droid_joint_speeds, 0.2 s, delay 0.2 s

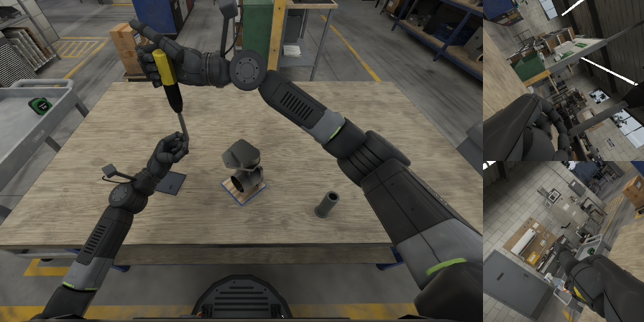R joints 71 10 -58 89 98 -31 63, 438 209 1242, -50 86 -1, 86 50 -2, 0, tips 65 95 80, 22 49 76, 5 46 76, -12 45 76, -29 49 76. L joints 0 27 -9 106 126 -22 2, 472 149 1013, 24 -94 26, -97 -26 -3, 0, tips 18 -41 105, 19 -55 108, 6 -45 63, -10 -43 56, -22 -42 51. Torso joints 326. Base. Head 0 50. Camera 78 2 1412, 63 0 -78, 0 -100 0

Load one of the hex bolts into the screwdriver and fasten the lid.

[0.00, 0.00, 0.00, 0.00, 0.00, 0.00, 0.00, 1.00, 0.000, 0.000, 0.000, 0.000, 0.000, 0.000, 0.000, 0.000, 0.000, 0.000, 0.000, 0.000, 0.000, 0.000, 0.000, 0.00, 0.00, 0.00, 0.00, 0.00, 0.00, 0.00, 1.00, 0.005, 0.000, 0.000, 0.000, 0.000, 0.000, 0.000, 0.000, 0.000, 0.000, 0.000, 0.000, 0.000, 0.000, 0.000, 0.000, 0.000, 0.000, 0.00, 0.00, 0.00]
